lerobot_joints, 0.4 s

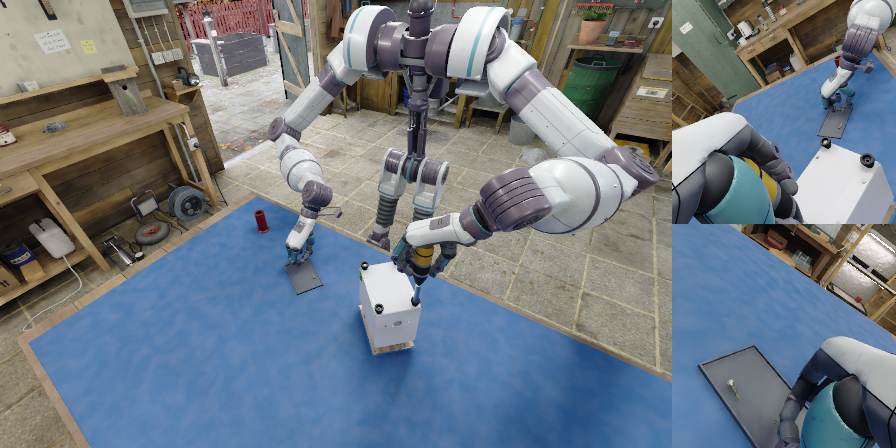R joints 35 42 -64 113 6 -73 73, 552 -123 22, 4 0 -100, 100 -8 4, 0, tips 24 50 133, 28 67 135, 9 54 85. L joints 44 58 -28 102 93 -78 -42, 610 327 316, 1 -3 -100, -35 94 -4, 26, tips 22 -33 153, 34 -77 154, 9 -82 154. Torso joints 566. Base. Camera 1087 480 843, -60 -49 -64, -60 80 -5
{"right_j1.pos": 35.0, "right_j2.pos": 41.9, "right_j3.pos": -64.1, "right_j4.pos": 112.6, "right_j5.pos": 5.6, "right_j6.pos": -72.9, "right_j7.pos": 72.8, "right_grip.pos": 0, "right_thumb_x.pos": 24.3, "right_thumb_y.pos": 49.6, "right_thumb_z.pos": 132.6, "right_index_x.pos": 27.6, "right_index_y.pos": 66.8, "right_index_z.pos": 135.0, "right_middle_x.pos": 8.5, "right_middle_y.pos": 54.4, "right_middle_z.pos": 84.7, "left_j1.pos": 43.8, "left_j2.pos": 58.2, "left_j3.pos": -28.2, "left_j4.pos": 102.2, "left_j5.pos": 93.5, "left_j6.pos": -77.5, "left_j7.pos": -42.4, "left_grip.pos": 22, "left_thumb_x.pos": 22.2, "left_thumb_y.pos": -33.4, "left_thumb_z.pos": 152.8, "left_index_x.pos": 34.4, "left_index_y.pos": -76.8, "left_index_z.pos": 154.1, "left_middle_x.pos": 9.4, "left_middle_y.pos": -82.1, "left_middle_z.pos": 153.9, "t1.pos": 565.7, "forward.pos": 0.0, "left.pos": 0.0, "turn_left.pos": 0.0}

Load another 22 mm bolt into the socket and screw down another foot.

{"right_j1.pos": 35.4, "right_j2.pos": 42.0, "right_j3.pos": -63.8, "right_j4.pos": 113.3, "right_j5.pos": 6.2, "right_j6.pos": -73.7, "right_j7.pos": 72.3, "right_grip.pos": 0, "right_thumb_x.pos": 24.7, "right_thumb_y.pos": 51.2, "right_thumb_z.pos": 131.5, "right_index_x.pos": 28.1, "right_index_y.pos": 64.8, "right_index_z.pos": 133.7, "right_middle_x.pos": 8.5, "right_middle_y.pos": 54.3, "right_middle_z.pos": 84.7, "left_j1.pos": 43.6, "left_j2.pos": 58.1, "left_j3.pos": -28.3, "left_j4.pos": 102.0, "left_j5.pos": 93.4, "left_j6.pos": -77.3, "left_j7.pos": -42.7, "left_grip.pos": 9, "left_thumb_x.pos": 21.5, "left_thumb_y.pos": -63.9, "left_thumb_z.pos": 142.3, "left_index_x.pos": 31.5, "left_index_y.pos": -66.8, "left_index_z.pos": 151.4, "left_middle_x.pos": 8.2, "left_middle_y.pos": -61.6, "left_middle_z.pos": 145.5, "t1.pos": 565.5, "forward.pos": 0.0, "left.pos": -0.1, "turn_left.pos": 0.0}
